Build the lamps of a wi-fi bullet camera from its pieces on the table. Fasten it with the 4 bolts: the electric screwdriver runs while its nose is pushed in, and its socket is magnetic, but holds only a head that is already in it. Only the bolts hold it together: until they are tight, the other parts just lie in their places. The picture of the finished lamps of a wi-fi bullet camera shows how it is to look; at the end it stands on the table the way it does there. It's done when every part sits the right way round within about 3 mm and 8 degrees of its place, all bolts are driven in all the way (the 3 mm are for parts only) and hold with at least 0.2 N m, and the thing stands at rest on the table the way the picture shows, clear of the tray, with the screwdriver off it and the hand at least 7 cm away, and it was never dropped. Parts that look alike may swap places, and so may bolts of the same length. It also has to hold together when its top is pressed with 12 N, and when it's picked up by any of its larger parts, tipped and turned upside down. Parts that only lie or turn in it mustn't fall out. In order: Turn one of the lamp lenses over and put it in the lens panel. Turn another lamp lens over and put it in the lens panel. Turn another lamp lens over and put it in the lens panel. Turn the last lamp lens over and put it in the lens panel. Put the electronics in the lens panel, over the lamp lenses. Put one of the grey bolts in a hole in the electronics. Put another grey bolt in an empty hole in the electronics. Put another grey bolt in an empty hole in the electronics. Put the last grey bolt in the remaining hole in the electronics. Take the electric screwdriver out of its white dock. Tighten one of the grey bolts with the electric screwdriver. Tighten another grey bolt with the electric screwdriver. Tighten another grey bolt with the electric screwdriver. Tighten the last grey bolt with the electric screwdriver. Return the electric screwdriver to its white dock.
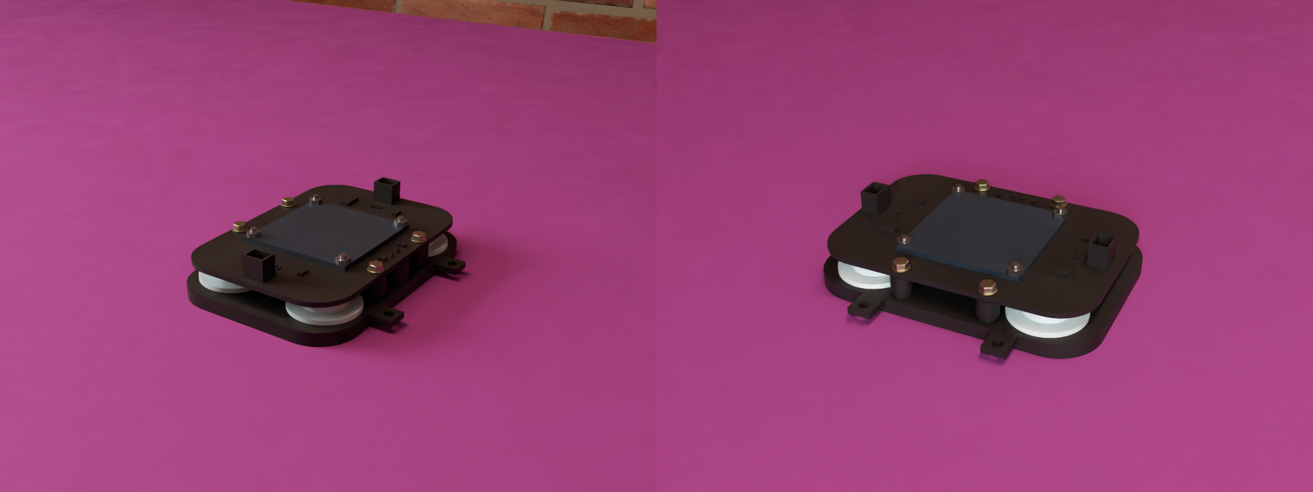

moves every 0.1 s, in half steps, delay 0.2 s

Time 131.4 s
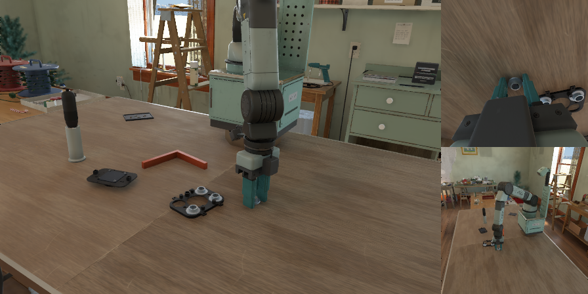C521 R522606420500600500428500431035e516471450

R500490500
hold
hold
hold
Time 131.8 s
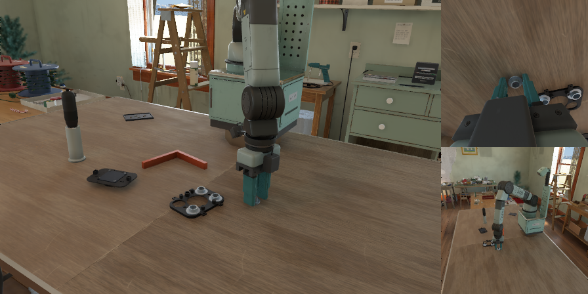C521 R522604419500600500428500431035e516470451

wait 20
R500500500500500500480
hold
hold
hold
hold
hold
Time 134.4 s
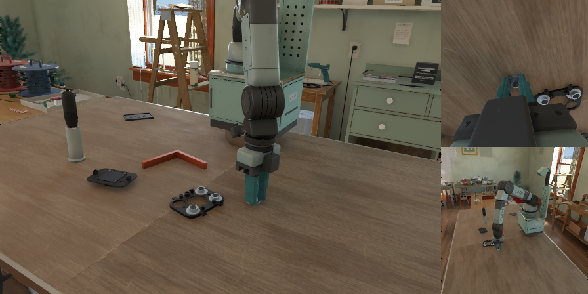C521 R522604419500600500428500431019e516470451

hold
R500496500
R498488499
R488478499502502501500
R472468498503502502500
R446472495506504506500
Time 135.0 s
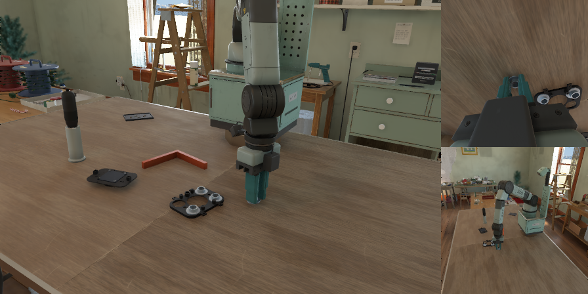C521 R521601419500600500427500431019e515468452

R420482490509508508500
R401494490511510509500
R391496490511510509500
R386496487512508511500
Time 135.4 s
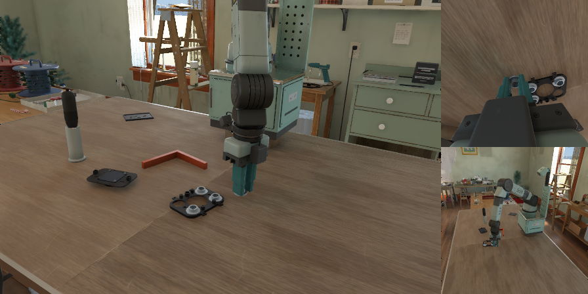C521 R509597418496600505425500434019e508467453

R390498485512508511500
R410506488511508509500
R429514491507506507500
R456518495504504505500
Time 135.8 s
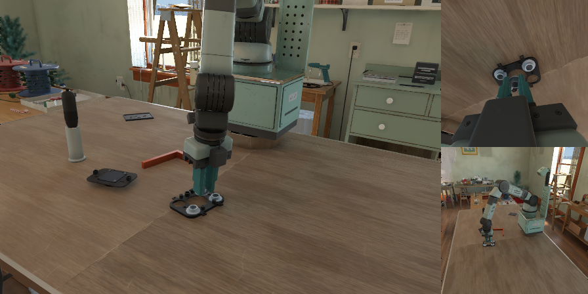C521 R484597415489598515420500440019e499472453

R481518497
R495512497
R500506500
hold
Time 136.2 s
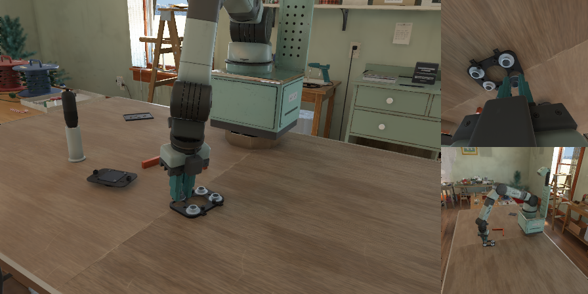C521 R478600415488598517419500441019e497477452

hold
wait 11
R500502500
R500504500
R501506498
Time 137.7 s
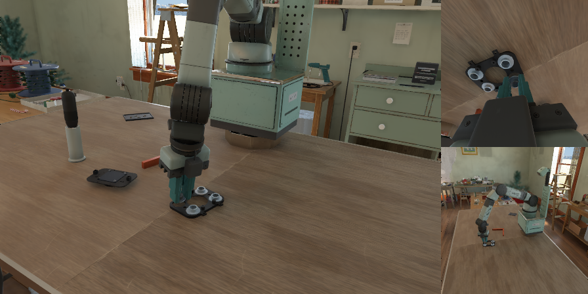C521 R478601415488598517419500441019e497477451

R501506498
R500506500
R499506502
R500504500
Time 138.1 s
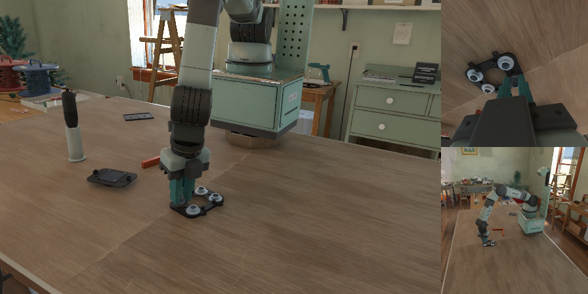C521 R479602414488598517419500441019e497478451

R501504498
hold
R501502498497500498500
R501502498492500494500
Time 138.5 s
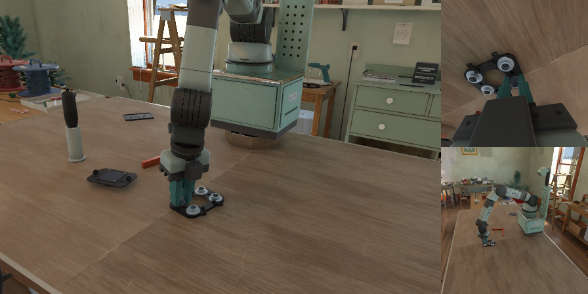C521 R479603414488598517419500441019e497479451

R500504500487500491500
R499504502485500490500
R499502502486500488500
R499502502491500492500
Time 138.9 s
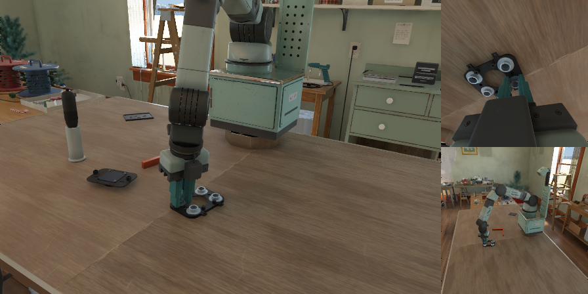C521 R479603414492599510419499441019e493477453

R500502500495500497500
hold
hold
hold
